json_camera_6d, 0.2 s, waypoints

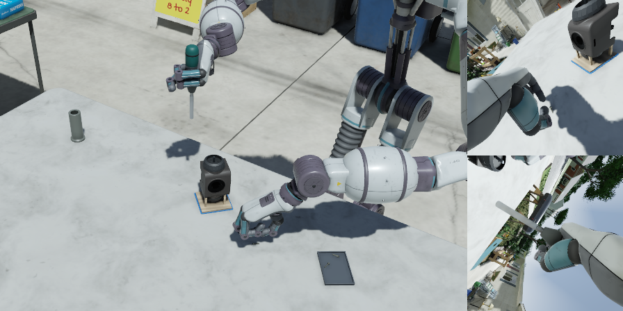R -187 -208 1497, -90 24 -36, 43 55 -72, 0, tips 47 74 129, 30 48 84, 8 47 83. L 62 221 1515, -5 79 60, 98 -6 17, 4, tips 24 -41 133, 26 -75 135, 9 -54 93. Base. Camera 1112, 5 -80 -60
{"right": {"position": [-0.187, -0.208, 1.497], "rotation": [-0.027, 0.801, 0.598, 0.426, 0.550, -0.718], "gripper": 0.000, "thumb": [0.047, 0.074, 0.129], "index": [0.030, 0.048, 0.084], "middle": [0.008, 0.047, 0.083]}, "left": {"position": [0.062, 0.221, 1.515], "rotation": [-0.167, -0.604, 0.779, 0.984, -0.060, 0.165], "gripper": 0.004, "thumb": [0.024, -0.041, 0.133], "index": [0.026, -0.075, 0.135], "middle": [0.009, -0.054, 0.093]}, "base": [0.000, 0.000, 0.000]}

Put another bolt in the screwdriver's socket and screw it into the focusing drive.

{"right": {"position": [-0.186, -0.208, 1.497], "rotation": [-0.018, 0.799, 0.601, 0.425, 0.550, -0.719], "gripper": 0.000, "thumb": [0.046, 0.078, 0.127], "index": [0.030, 0.056, 0.073], "middle": [0.008, 0.055, 0.073]}, "left": {"position": [0.063, 0.220, 1.516], "rotation": [-0.335, -0.574, 0.747, 0.941, -0.161, 0.298], "gripper": 0.003, "thumb": [0.024, -0.041, 0.133], "index": [0.026, -0.073, 0.135], "middle": [0.009, -0.054, 0.091]}, "base": [0.000, 0.000, 0.000]}
